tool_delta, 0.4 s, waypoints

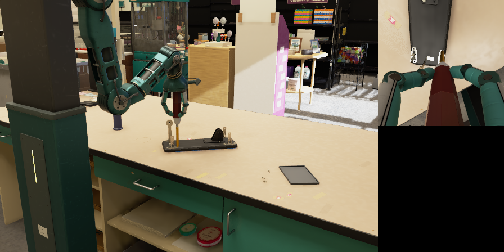R -53 381 1465, 1 100 1, -26 1 -96, 24, tips 0 -19 151, 21 12 151, -15 9 151. Base. Camera 543, 0 28 96, 100 1 0

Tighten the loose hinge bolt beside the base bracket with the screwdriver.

R500500482500500500485t502514493i461490477m528494485
